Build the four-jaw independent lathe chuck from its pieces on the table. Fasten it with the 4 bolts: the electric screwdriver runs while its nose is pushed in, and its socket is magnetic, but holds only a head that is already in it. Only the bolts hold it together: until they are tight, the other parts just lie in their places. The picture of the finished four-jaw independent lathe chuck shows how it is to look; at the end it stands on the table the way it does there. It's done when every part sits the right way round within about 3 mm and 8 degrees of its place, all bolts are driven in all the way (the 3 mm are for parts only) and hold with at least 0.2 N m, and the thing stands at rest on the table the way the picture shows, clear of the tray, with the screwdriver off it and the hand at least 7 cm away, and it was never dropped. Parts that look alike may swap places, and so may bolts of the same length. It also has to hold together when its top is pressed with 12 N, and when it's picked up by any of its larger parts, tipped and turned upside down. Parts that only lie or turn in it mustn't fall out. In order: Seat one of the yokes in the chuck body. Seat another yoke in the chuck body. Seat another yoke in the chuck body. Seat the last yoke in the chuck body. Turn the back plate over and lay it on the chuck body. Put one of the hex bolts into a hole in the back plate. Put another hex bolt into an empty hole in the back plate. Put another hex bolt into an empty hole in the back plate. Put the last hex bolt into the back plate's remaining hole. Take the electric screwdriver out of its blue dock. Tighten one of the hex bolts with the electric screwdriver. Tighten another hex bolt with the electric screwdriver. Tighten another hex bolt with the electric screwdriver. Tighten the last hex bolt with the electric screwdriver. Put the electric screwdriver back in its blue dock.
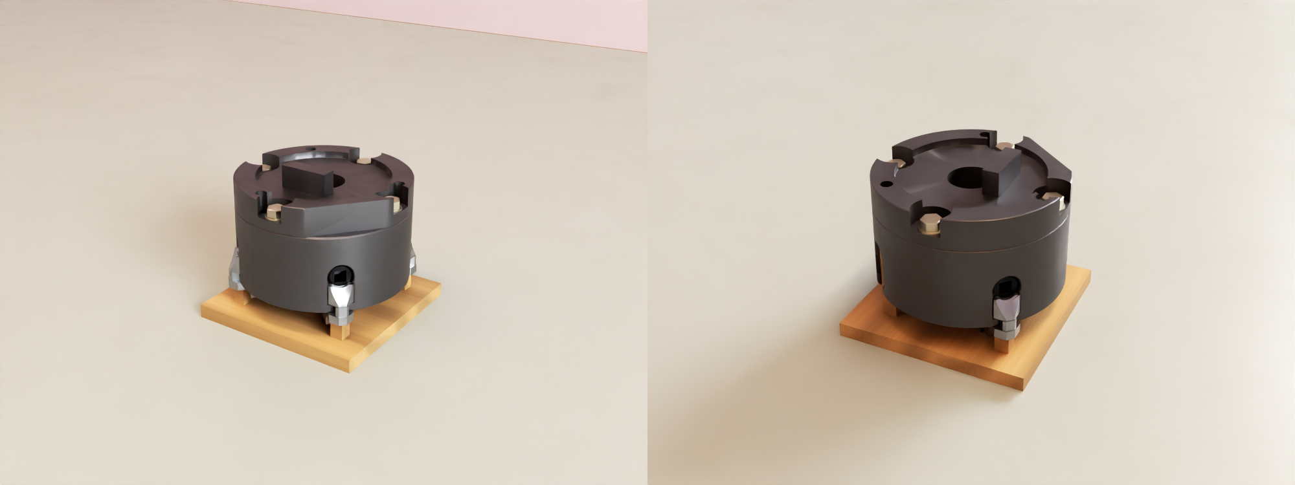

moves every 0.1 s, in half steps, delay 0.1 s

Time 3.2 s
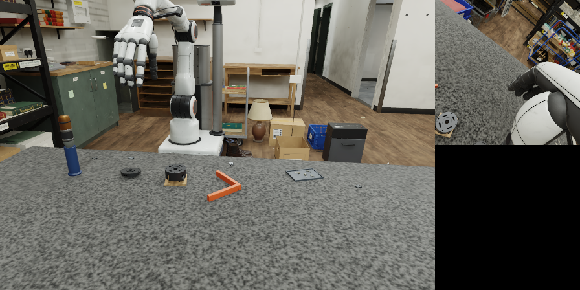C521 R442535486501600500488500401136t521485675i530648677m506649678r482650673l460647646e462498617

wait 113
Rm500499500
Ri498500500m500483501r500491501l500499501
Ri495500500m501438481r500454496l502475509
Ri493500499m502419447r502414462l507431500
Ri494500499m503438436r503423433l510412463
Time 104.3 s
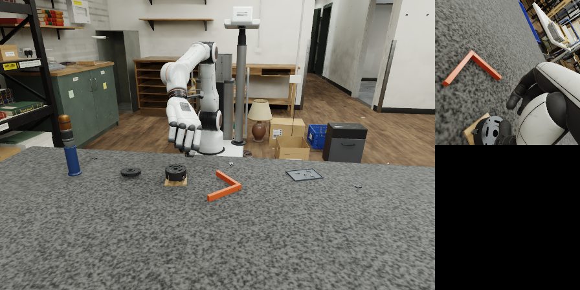C521 R473598477481598492546501411012t524543655i525590657m509562605r486557594l470555584e488521611

R537492519510526493500
R534492518508528494500
R534494518508528494500
R537494519508528494500
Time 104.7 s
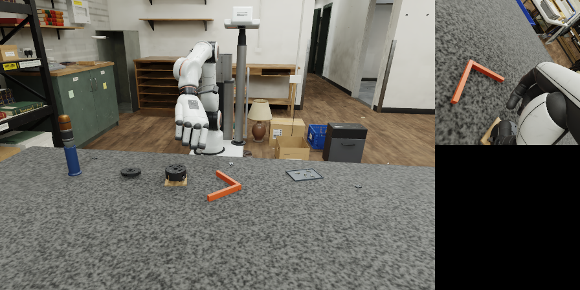C521 R481597481486599501527505404012t524543655i525590657m509562605r486557594l470555584e489521614

R539494518507528496500
R541494517507530496500
R542496519506530494500
R540496520504530495500
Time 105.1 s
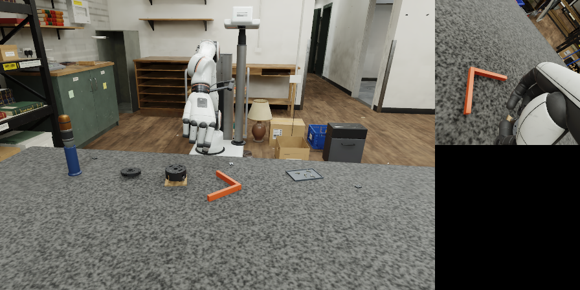C521 R490596486491599509505510401012t524543655i525590657m509562605r486557594l470555584e490521617

R540496520504532495500
R541496521504532495500
R544496522503534496500
R544498522501534497500
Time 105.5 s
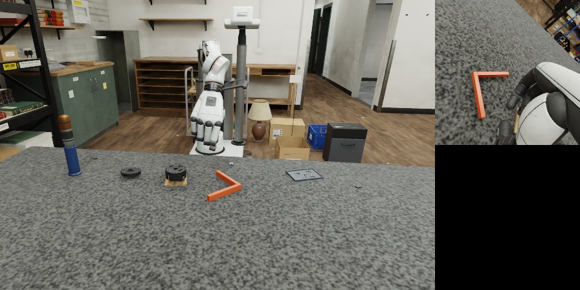C521 R499596490498599513481512403012t524543655i525590657m509562605r486557594l470555584e491520619

R544498522500536496500
R544498524498536496500
R544500527499538498500
R545502528498538496500
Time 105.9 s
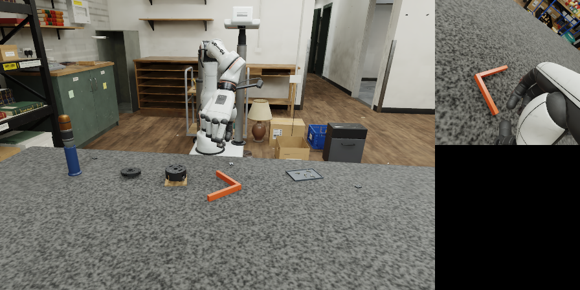C521 R509595496504599511455511411012t524543655i525590657m509562605r486557594l470555584e491520621

R545504528496540497500
R546504532495540498500
R549506533493542499500
R550506535492544498500
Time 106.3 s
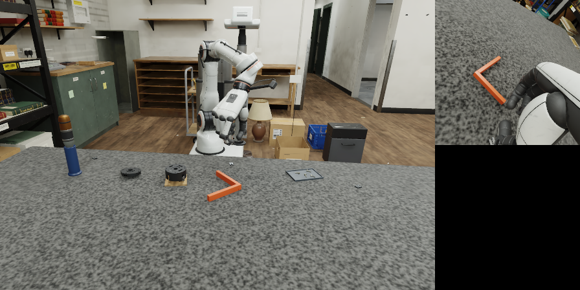C521 R518596501508600505433509426012t524543655i525590657m509562605r486557594l470555584e492520621

R552508534490544498500
R553508535490544498500
R555508539487544498500
R553508540486544499500
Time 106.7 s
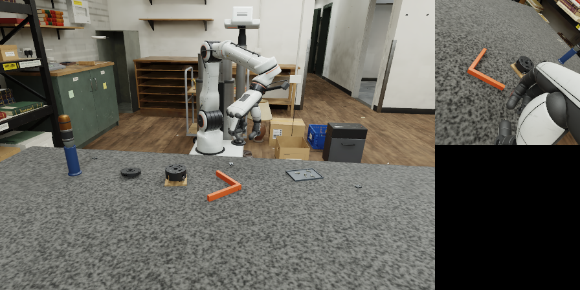C521 R530598509508599491410504456012t524543655i525590657m509562605r486557594l470555584e495521618

R551508536486542499500
R546510532486538499500
R536508524490528498500
R522506516495518498500
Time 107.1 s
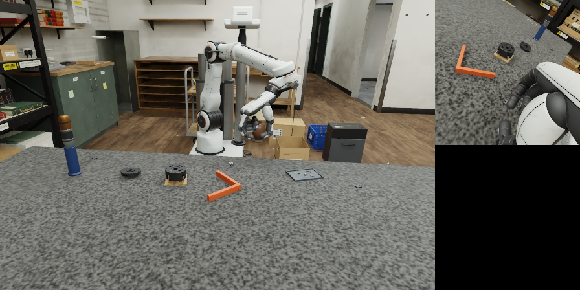C521 R541599516504597476401500484012t524543655i525590657m509562605r486557594l470555584e500521614

R509504509497510499500
hold
R499500503
R498500501502500499500
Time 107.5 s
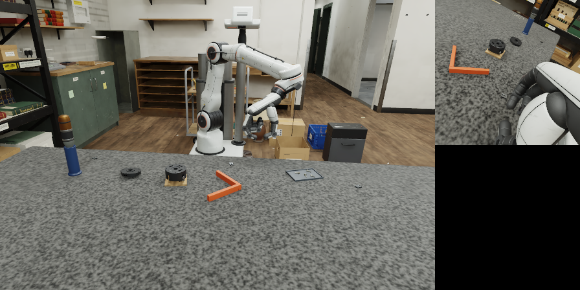C521 R543600517502596473400500491012t524543655i525590657m509562605r486557594l470555584e502522613

hold
B499499500
B492492500
B482483500
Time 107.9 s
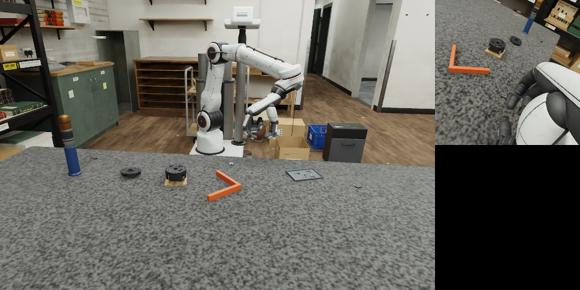C521 R543600517503596474400500491012t524543655i525590657m509562605r486557594l470555584e502522613

B474475500
B474475500
B481482500
hold
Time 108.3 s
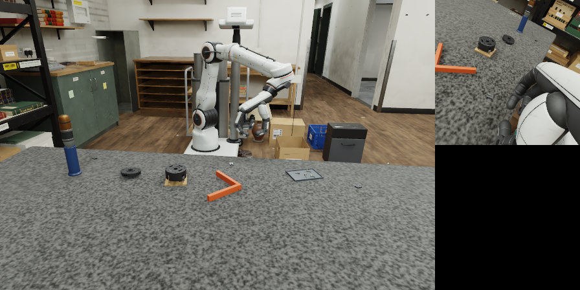C521 R533599530503596474400500491012t524543655i525590657m509562605r486557594l470555584e492522626

hold
hold
hold
hold
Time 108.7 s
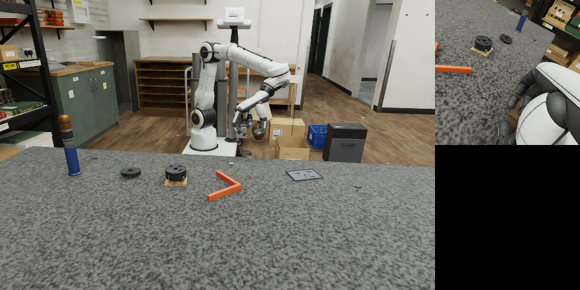C521 R533600530503596474400500491012t524543655i525590657m509562605r486557594l470555584e492522626

hold
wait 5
R498502501
R498508501
R498516501
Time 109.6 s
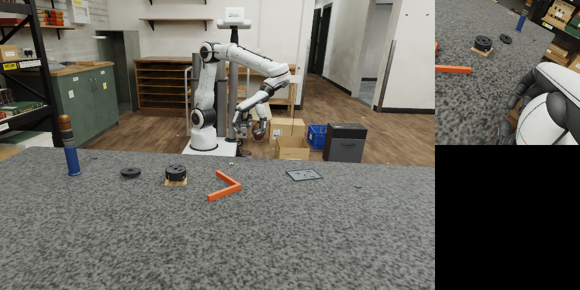C521 R533600530503596474400500491012t524543655i525590657m509562605r486557594l470555584e492522626

R500530500
R499540498
R497542499
R497536499
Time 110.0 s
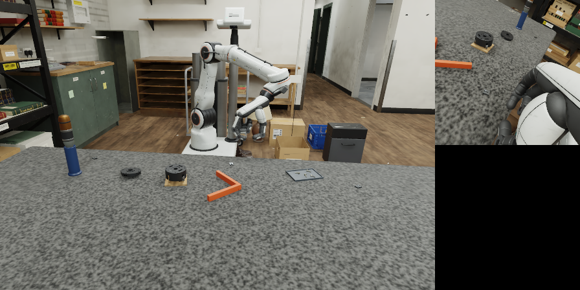C521 R533606530502597474400500491012t524543655i525590657m509562605r486557594l470555584e493522624

R498526501
R498514501
R498504501
hold
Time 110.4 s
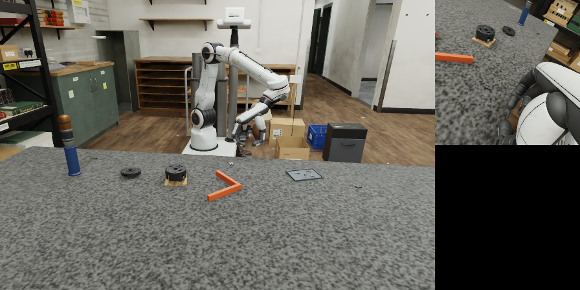C521 R533613530503596474400500491012t524543655i525590657m509562605r486557594l470555584e495522623

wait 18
R492500498497500499500
R484502495496498500500
R471506488491498500500
R461508482484496500500
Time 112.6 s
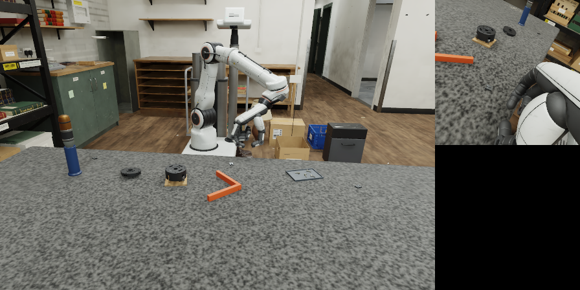C521 R531613529503596472401500490012t524543655i525590657m509562605r486557594l470555584e493522625

R449514477480496501500
R438518474476496502500
R439520471476496502500
R446516475480496501500
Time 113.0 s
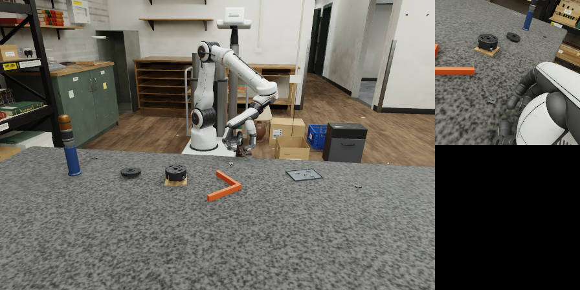C521 R520617522504590458401498487012t524543655i525590657m509562605r486557594l470555584e487521629

R460512480485496501500
R473508487489498501500
R486504496494500501500
R495500498
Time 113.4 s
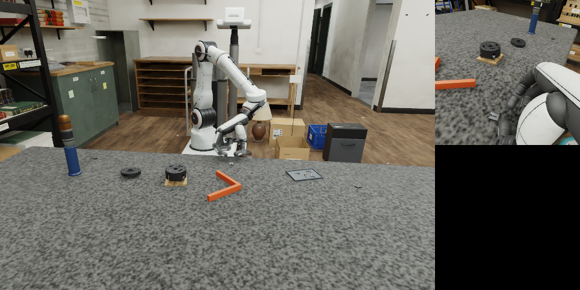C521 R513619518505586450401497484012t524543655i525590657m509562605r486557594l470555584e486521631

hold
hold
hold
hold
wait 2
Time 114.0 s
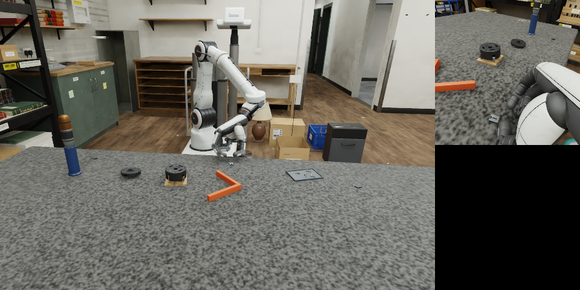C521 R513619517505586449401496485012t524543655i525590657m509562605r486557594l470555584e486521631

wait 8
R498500501
R499502498
R500504496
R502504495
R501504493
R501504493
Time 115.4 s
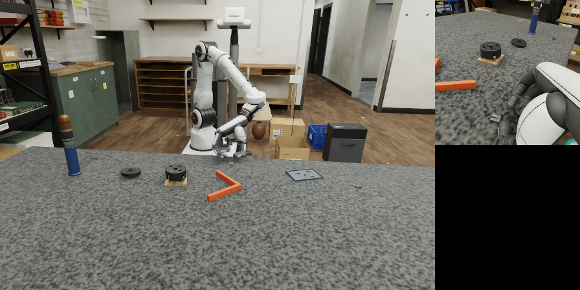C521 R513621516505586449401496485012t524543655i525590657m509562605r486557594l470555584e487521629

R501504493
R501502493
R501502493498498501500
R502502495
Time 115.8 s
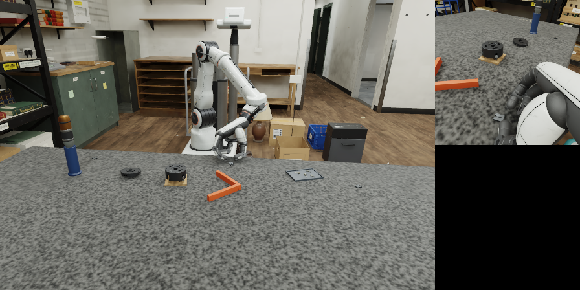C521 R513621514505586449401496485012t524543655i525590657m509562605r486557594l470555584e488521628

R500504496
R499504494
R499504494
R500504496
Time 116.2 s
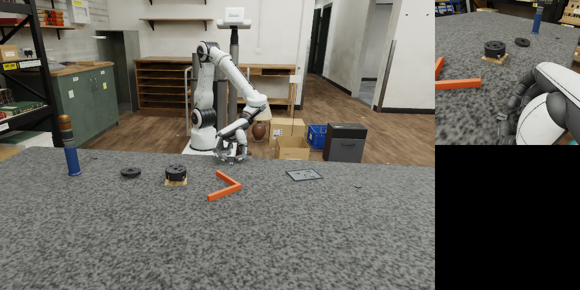C521 R514623513505585448401496484012t524543655i525590657m509562605r486557594l470555584e489521626

R499506498
R497506499
R498506501
R498504501
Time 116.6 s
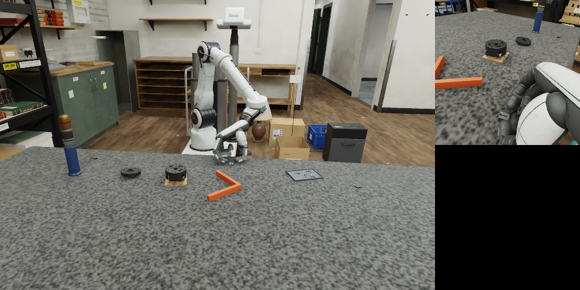C521 R514624512505585448401496484012t524543655i525590657m509562605r486557594l470555584e489521626

R498498501t500499500
hold
hold
hold
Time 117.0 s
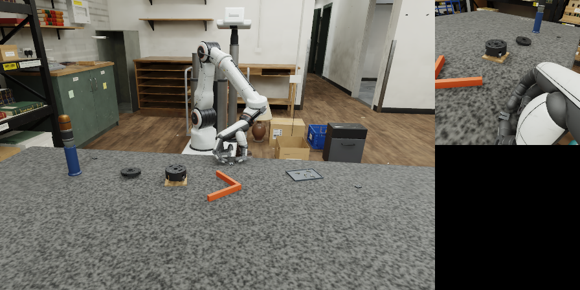C521 R514624512505585448401496484012t524543655i525590657m509562605r486557594l470555584e489521626

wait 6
R500500500501500497500t500502500i500498499
Rt500505500i500494499
Rt500505500
Ri501495500
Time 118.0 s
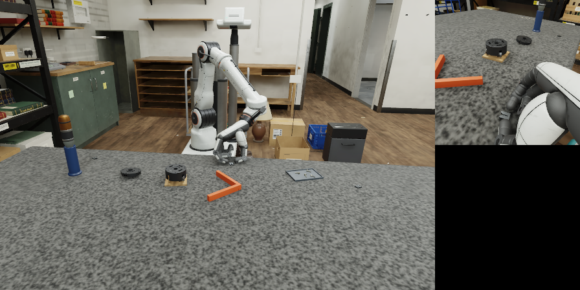C521 R514624512506586449401497484006t525547655i525586656m509562605r486557594l470555584e489521626

Rt500502500i501495500
Rt500502500
Rt500503500i500495500
Rt500504500i500495500
